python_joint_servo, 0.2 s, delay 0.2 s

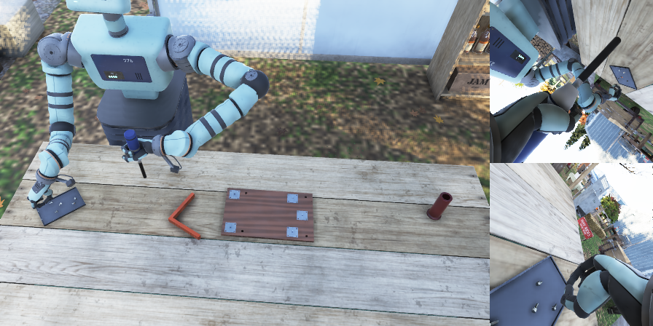R joints 34 9 -12 100 29 -139 100, 522 -230 798, -12 -14 -98, 75 -66 0, 0, tips 15 33 91, 17 44 92, 6 37 56. L joints 81 78 -82 113 -1 41 -31, 484 84 1024, 62 -78 -9, 78 61 11, 0, tips 31 -55 86, 17 -29 60, 5 -28 60. Torso joints 205. Base. Camera 1201 517 1905, -63 -5 -77, -7 100 0
right.servo_j([0.602, 0.155, -0.212, 1.750, 0.505, -2.422, 1.748])
right.gripper.move(0.000)
right.move_thumb(0.015, 0.033, 0.091)
right.move_index(0.017, 0.044, 0.092)
right.move_middle(0.006, 0.037, 0.056)
left.servo_j([1.421, 1.358, -1.426, 1.977, -0.018, 0.718, -0.545])
left.gripper.move(0.000)
left.move_thumb(0.031, -0.055, 0.086)
left.move_index(0.017, -0.029, 0.060)
left.move_middle(0.005, -0.028, 0.060)
torso.move(0.205)
base.move(0.000, 0.000, 0.000)

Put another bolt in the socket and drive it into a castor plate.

right.servo_j([0.604, 0.210, -0.289, 1.855, 0.620, -2.411, 1.590])
right.move_thumb(0.015, 0.036, 0.089)
right.move_index(0.017, 0.041, 0.091)
right.move_middle(0.006, 0.037, 0.057)
left.servo_j([1.426, 1.359, -1.430, 1.978, -0.020, 0.718, -0.538])
left.move_thumb(0.029, -0.063, 0.080)
left.move_index(0.018, -0.036, 0.043)
left.move_middle(0.004, -0.037, 0.047)
